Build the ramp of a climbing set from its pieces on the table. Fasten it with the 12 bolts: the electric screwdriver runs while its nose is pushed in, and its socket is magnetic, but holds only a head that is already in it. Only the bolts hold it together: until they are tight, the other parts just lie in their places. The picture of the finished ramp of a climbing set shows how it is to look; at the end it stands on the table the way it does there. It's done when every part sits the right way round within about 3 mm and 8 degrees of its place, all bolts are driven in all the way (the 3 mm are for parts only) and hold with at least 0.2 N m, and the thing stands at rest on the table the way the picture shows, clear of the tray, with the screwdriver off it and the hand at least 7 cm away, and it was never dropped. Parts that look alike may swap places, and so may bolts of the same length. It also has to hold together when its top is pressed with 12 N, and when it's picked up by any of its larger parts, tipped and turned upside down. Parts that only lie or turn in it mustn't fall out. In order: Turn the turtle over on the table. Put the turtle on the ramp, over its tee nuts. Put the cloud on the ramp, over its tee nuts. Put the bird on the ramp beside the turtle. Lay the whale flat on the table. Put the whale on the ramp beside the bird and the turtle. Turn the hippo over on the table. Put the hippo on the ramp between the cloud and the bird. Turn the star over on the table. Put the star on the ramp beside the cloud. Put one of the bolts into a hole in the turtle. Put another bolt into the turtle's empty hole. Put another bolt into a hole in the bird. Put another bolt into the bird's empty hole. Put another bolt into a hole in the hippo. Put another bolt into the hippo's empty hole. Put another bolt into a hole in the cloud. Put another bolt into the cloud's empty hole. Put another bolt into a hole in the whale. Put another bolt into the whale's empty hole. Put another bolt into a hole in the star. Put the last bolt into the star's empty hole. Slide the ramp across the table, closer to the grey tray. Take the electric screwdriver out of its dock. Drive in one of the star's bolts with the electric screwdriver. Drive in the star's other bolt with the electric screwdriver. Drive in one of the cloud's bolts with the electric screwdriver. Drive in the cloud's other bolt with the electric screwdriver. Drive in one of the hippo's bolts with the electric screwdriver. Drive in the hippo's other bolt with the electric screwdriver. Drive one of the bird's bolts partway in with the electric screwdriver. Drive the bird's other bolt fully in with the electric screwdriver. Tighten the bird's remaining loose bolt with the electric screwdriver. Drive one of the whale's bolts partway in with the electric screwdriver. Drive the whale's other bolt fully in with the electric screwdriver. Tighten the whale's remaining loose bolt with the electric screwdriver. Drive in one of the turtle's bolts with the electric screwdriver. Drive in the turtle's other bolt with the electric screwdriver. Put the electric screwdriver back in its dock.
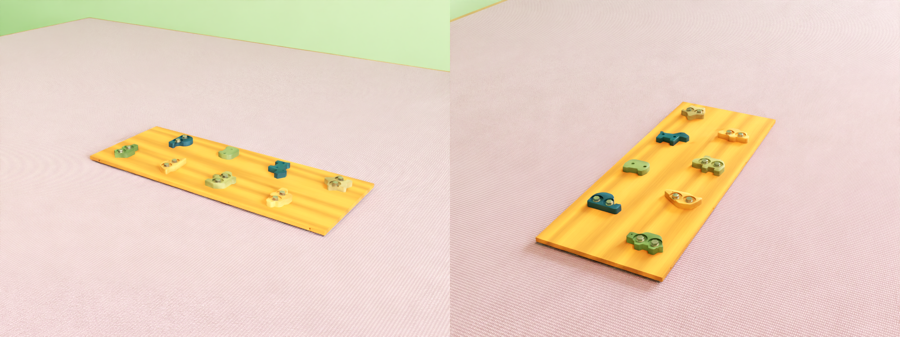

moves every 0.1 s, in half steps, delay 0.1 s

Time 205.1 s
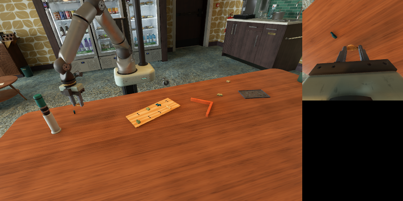C532 R388612428500600500598500482037e429491482

R598496489500436500500
R599498491501434497500
R600498493501434497500
R601500490500434500500
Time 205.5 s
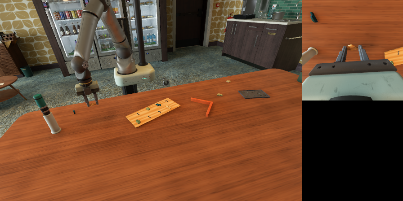C532 R413611426501600500593500538037e435488485

R602502489500434500500
R602500489500434500500
R602498489500434500500
R602500489500434500500
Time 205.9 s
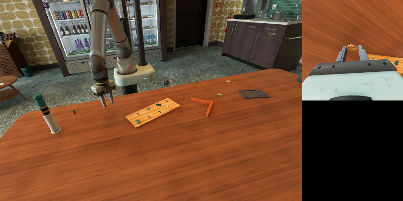C532 R432612424500600500567499574037e441487486

R599506487499434498500
R599508487499434498500e529512483
R599510487500434500500
R600512488500436500500
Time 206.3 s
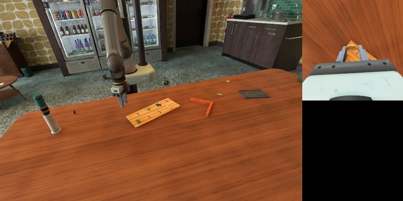C532 R457612421501600500516500599037e447489483

R595512489500438500500
R596516490500438500500
R593520490500442500500
R573532490499454498500
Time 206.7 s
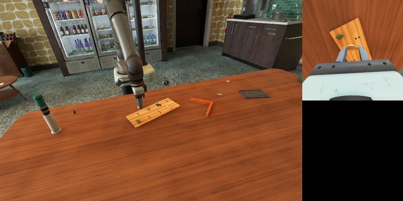C532 R479615419500600501467499594037e453493478

R548542495499470498500
R525544499500484500500
R510536501500494500500
R503520501
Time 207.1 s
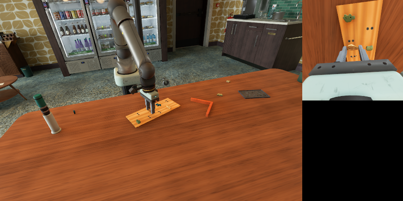C532 R491623417500600501444499583037e458500472

hold
hold
hold
hold
hold
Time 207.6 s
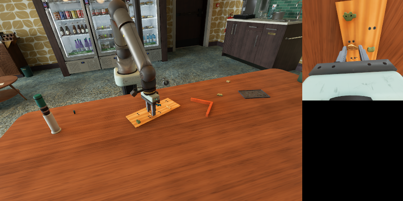C532 R491626418500600501444499583037e459501470

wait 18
R496504498
R489508493500498500500
R487512489
R491514492
R494512494
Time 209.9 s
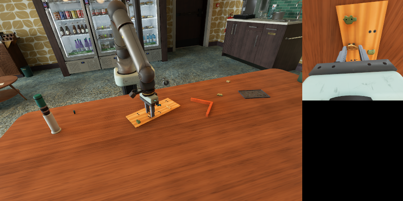C532 R489628416500600501443499582037e458503469

R498508497
R499508498
R500506500
R500504500
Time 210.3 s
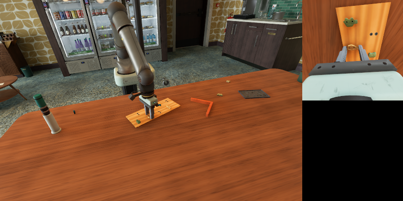C532 R489630416500600501443499582037e458504468

hold
hold
hold
hold
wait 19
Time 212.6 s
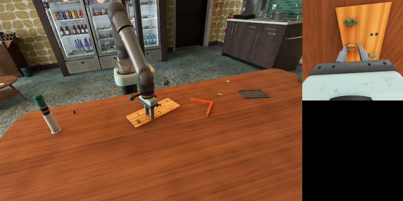C532 R489630415500600501443500582037e458504468

hold
R501502502500502500500
R501502502500504500500
R501500502
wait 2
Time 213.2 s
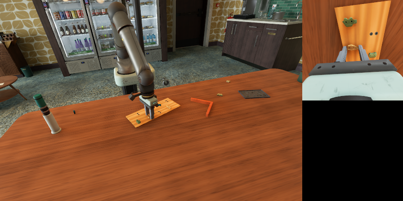C532 R489630416500600500445500583037e458504468

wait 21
R500500500500500500509
hold
hold
hold
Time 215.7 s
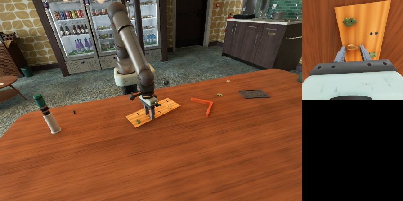C532 R489630416500600500445500583046e458504468

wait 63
R500496500
R500478500
R494460501
R476452507
R451456512
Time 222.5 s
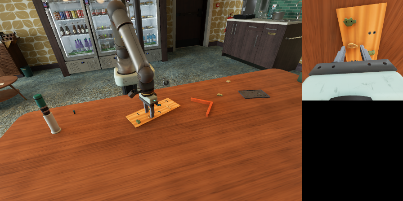C532 R488626416500600500445500583046e457501470

R425474514498500501500
R405492516
R399498517498500501500
R397498518498502501500
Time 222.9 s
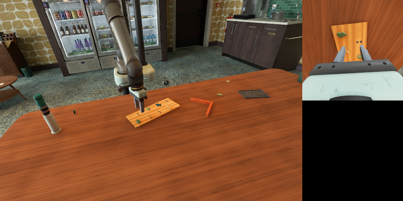C532 R473619419500600499445500583046e448495476

R399498522498502501500
R399498522497502502500
R400498523498504504500
R400500523499504503500
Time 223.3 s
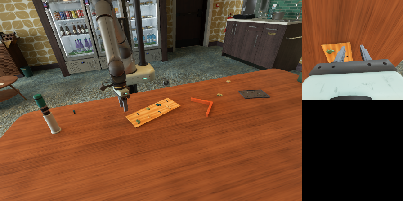C532 R453619423499600498445501584046e437490481

R399502522499504503500
R398502520499506503500
R398502520499506503500
R397500518499506503500
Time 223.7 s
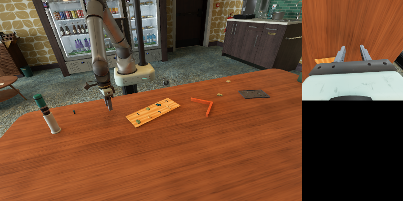C532 R428619428497600496449501586046e428489486

R400500519499506503500e465500516
R400500519499506503500
R398500520499504503500
R397500523500504504500
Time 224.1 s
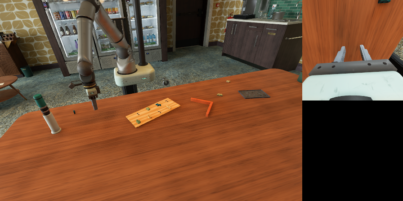C532 R406619432495600496453501588046e419489489

R400500523500504504500
R403502524500504504500
R405504523500502504500
R417510516499502505500
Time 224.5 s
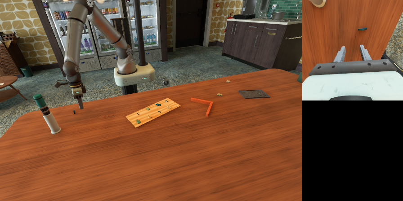C532 R384619437492600496455500589046e409490493

R449524509497502506500
R479532503497500506500
R496520500
hold
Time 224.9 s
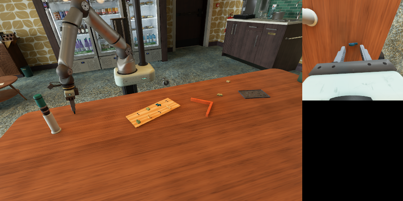C532 R371624439488599495456499590046e404494492

hold
hold
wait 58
R500502500
R500512500
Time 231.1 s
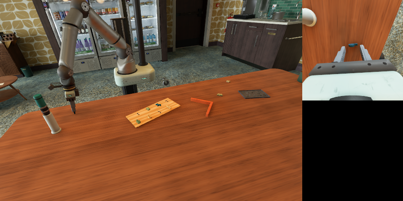C532 R371625439488599495456499590046e404494491

R501520502
R498522501
R498520501
R500516500
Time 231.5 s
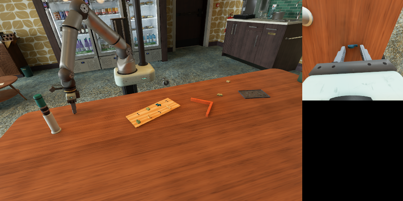C532 R371629440488599495456499590046e403496489

R500510500
R500508500
R500506500
R500504500
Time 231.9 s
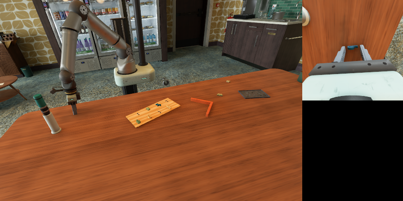C532 R371631440488599495456499590046e402498488

hold
hold
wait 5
R500500500500500500497
hold
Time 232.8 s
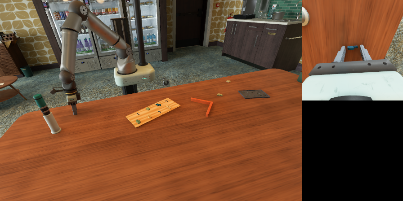C532 R371631440488599495456499590045e402498487

R500500500500500500497
hold
R500500500500500500497
hold
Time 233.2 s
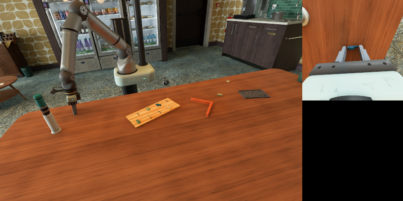C532 R371631440488599495456499590037e402498487

R500500500500500500497
hold
R500500500500500500497
hold
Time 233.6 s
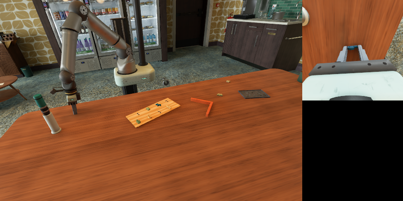C532 R371631440488599495456499590032e402498487

R500500500500500500497
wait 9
R500498500
R500488500501500497500
R500480500503500494500
R497482499511500480500
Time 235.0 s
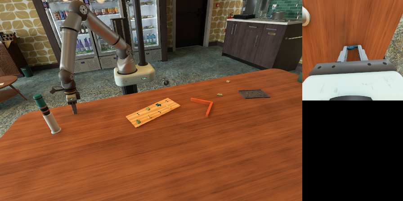C532 R371630440489599495456500590032e402497488

R497486499519500461500
R497490499524500449500
R497492499524500446500
R497496499526500445500e433582484
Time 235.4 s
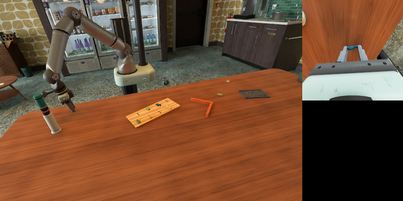C532 R371627440513599508456499590032e389504493

R497496499526500445500
R499498498526500445500
R497498499526500445500
R499508498523500452500
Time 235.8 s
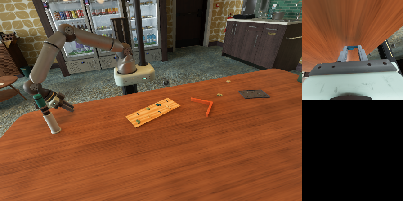C532 R370626439555579528455500590032e376523488

R500518500518500459500
R501518502514500473500
R500516500508500486500
R500510500
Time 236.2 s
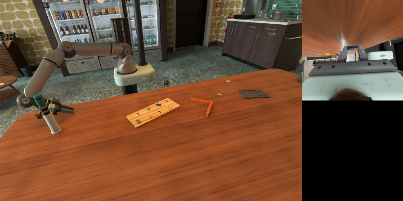C532 R370628439573558536455500590032e370545483

R500508500
hold
hold
hold
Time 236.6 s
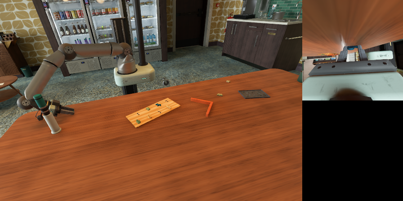C532 R370630439573557537455500590032e370548482

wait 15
R500502500500500500515
R500502500500500500514
R500500500
hold
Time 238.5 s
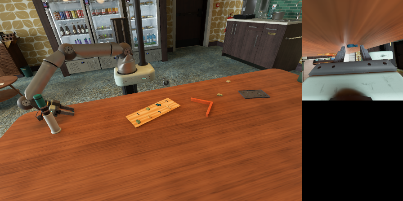C532 R370630439573557536455500590046e370548482

hold
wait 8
R500498500498500504500
R500492500494500513500
R501484502489500525500
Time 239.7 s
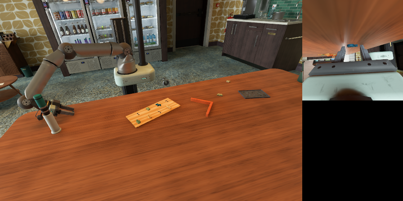C532 R370630439573559536455500590046e370547483

R501480502483500535500
R500480500480500542504
R499484498478500545500
R501490497478500545500
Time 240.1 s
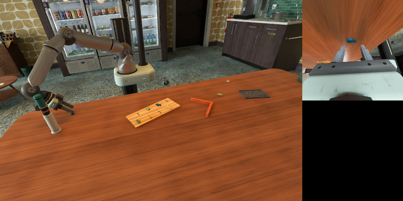C532 R370626439552581526456499590050e374528487

R499494498477500544500
R497496499478500543500
R497496499479500544500
R499498498480500542500
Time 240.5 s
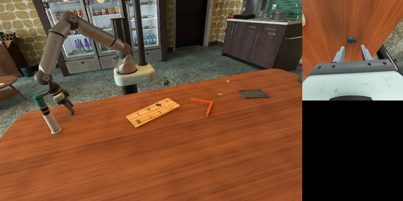C532 R370625439522597511456500590050e384508493

R499496498482500533500
R499496498490500522500
R499498498494500510500
R500500500499500503500
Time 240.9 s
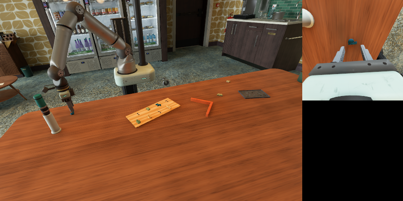C532 R370624439501600501455500590050e395498494

hold
hold
hold
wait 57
R499504498500500500494
